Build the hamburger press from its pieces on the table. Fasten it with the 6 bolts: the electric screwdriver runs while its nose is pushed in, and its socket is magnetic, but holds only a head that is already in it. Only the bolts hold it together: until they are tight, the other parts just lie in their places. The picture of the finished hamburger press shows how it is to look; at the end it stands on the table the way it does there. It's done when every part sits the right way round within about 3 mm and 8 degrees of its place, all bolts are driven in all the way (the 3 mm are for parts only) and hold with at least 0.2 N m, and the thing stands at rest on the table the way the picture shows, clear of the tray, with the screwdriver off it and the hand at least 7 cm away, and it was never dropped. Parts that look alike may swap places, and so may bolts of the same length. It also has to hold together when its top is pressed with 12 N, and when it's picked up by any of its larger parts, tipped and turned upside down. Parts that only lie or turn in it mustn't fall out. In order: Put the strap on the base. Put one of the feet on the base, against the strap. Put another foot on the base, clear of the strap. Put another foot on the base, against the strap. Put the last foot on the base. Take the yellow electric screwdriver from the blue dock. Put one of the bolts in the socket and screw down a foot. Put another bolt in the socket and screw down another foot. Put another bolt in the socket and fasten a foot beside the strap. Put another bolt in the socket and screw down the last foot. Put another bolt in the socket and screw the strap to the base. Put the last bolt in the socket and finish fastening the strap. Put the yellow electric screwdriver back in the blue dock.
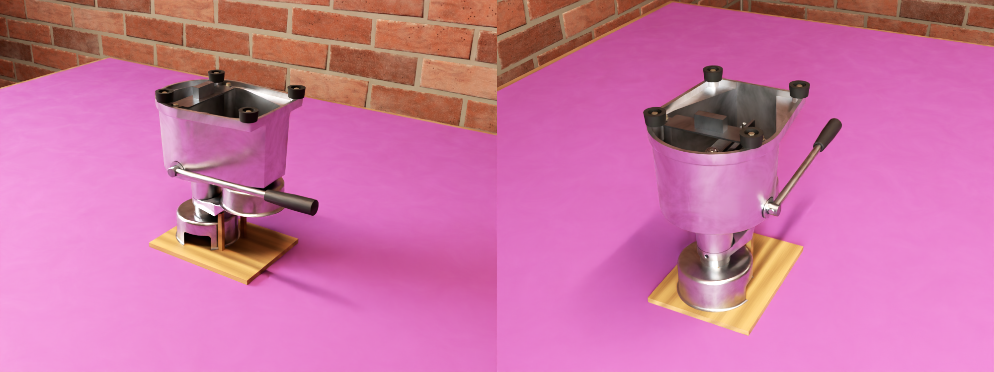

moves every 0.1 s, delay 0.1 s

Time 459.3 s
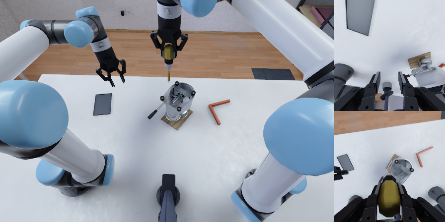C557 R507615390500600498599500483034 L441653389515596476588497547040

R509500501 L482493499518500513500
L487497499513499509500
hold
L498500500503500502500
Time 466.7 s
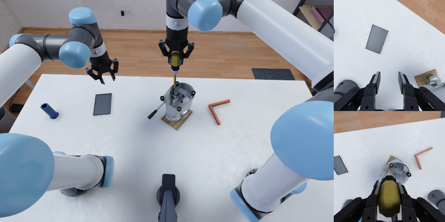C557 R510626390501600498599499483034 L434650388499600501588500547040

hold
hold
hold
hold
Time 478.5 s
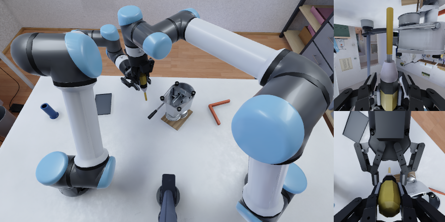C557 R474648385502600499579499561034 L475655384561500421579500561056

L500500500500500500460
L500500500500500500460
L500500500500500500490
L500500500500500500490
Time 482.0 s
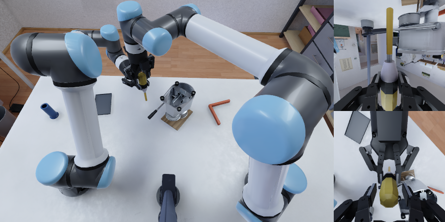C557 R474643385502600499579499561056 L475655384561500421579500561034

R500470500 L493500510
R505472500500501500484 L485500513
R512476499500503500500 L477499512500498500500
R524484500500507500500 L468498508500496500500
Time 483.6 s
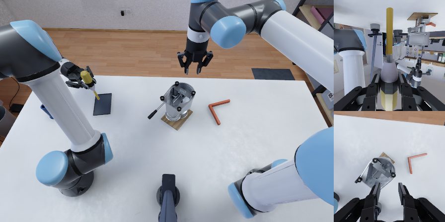C557 R534633383500600499600500500040 L408652384582501443557500582034

R551513499500511499500 L452496494500494499500
R550513501500511499500 L452497494500494500500
R550513500500510499500 L451498495500494500500
R549513500500510499500 L451499495499493500500
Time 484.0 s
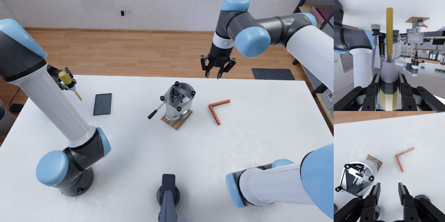C557 R556639383499600499599500483040 L387651382588501452548500588034

R550513501501512499500 L449499495499492500500
R551513501501513499500 L448499496500491499500
R551513500500513498500 L448500497500490499500
R549512499500514498500 L449500496500491500500
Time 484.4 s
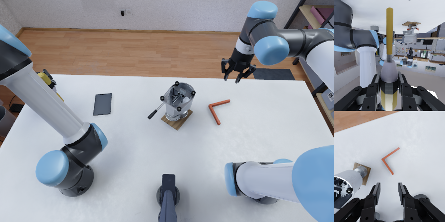C557 R575644383499600499595501468040 L368651380592501462538500592034

R547512498500514499500 L448501495500492500500
R540510499500511499500 L457508496500494499500
R529507500500508499500 L471520498500496499500
R517503500500505499500 L485530499499498499500
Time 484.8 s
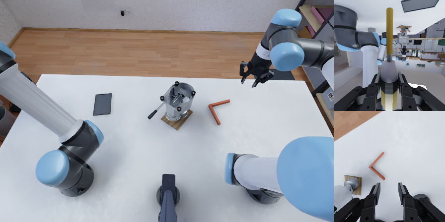C557 R596650382499600499586500449040 L345654378597501474526500597034

L494535501
L499537501
L501535500
L501530500
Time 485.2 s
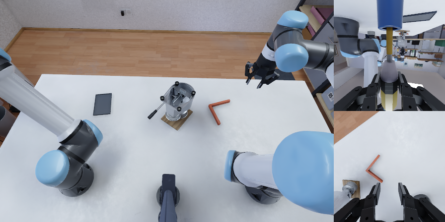C557 R599650382500600499584500446040 L342669378597499475525500597034

L500522500
L500516500
L500513500
L500510500
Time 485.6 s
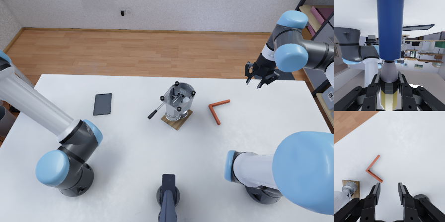C557 R599650382500600499584500446040 L342678378597500475525500597034

L500507500
L499505501
hold
hold
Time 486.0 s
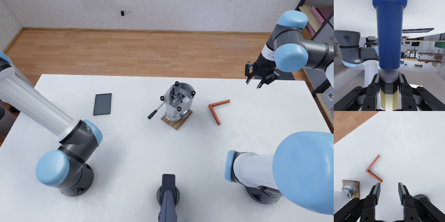C557 R599650382500600499584500446040 L343681378597499475525500597034

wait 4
L498501500501500501526
hold
hold
hold
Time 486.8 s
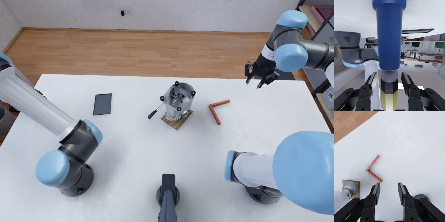C557 R599650382500600499584500446040 L343681378597500475525500597062

hold
hold
L499500500
L493500502
L485500504
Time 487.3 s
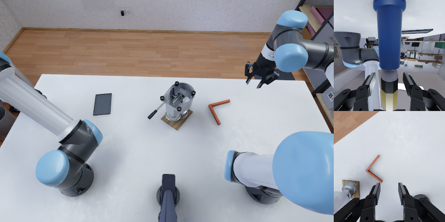C557 R599650382500600499584500446040 L341681378597500475525500597060

L477500505
L473500506
L476500506
L481499505
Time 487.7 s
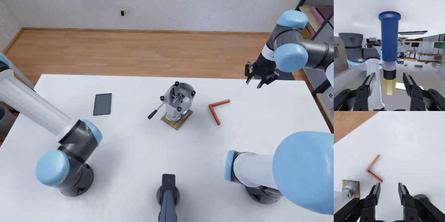C557 R599650382500600499584500446040 L331681381597501475525500597060

L489500503
L496501501
L500500500
hold
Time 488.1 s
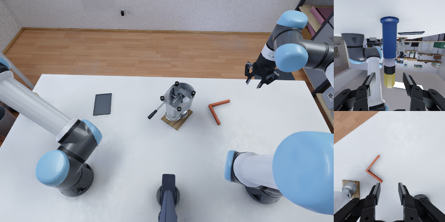C557 R599650382500600499584500446040 L328681382597500475525500597060

hold
L500500500
hold
hold
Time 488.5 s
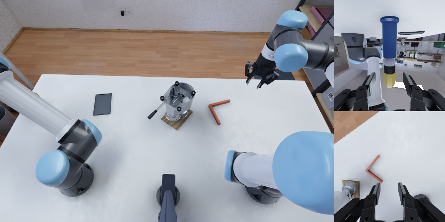C557 R599650382500600499584500446040 L328681382597500475525500597060

hold
hold
hold
hold
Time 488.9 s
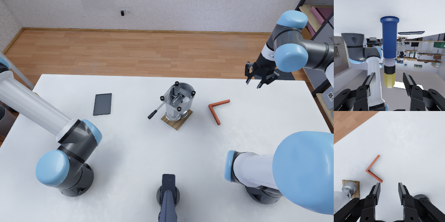C557 R599650382500600499584500446040 L328681382597500475525500597060

done
